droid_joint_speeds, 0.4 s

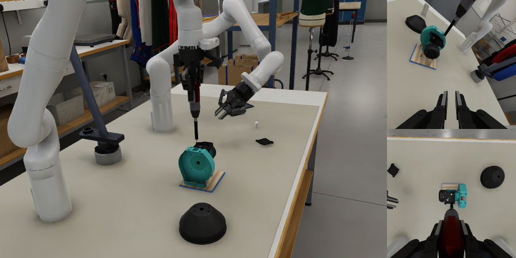R joints 17 28 -44 79 19 81 -60, 388 -4 303, -1 0 -100, 2 -100 0, 30. L joints -43 60 -46 97 -11 74 84, 386 232 152, -46 -76 -47, -78 9 61, 14. Camera 821 -890 605, -41 82 -39, 90 42 -6

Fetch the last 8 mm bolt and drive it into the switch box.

[-0.01, 0.02, 0.00, 0.13, 0.03, -0.16, -0.05, 1.00, 0.11, -0.20, 0.45, -0.26, 0.00, 0.24, -0.79, 0.84]
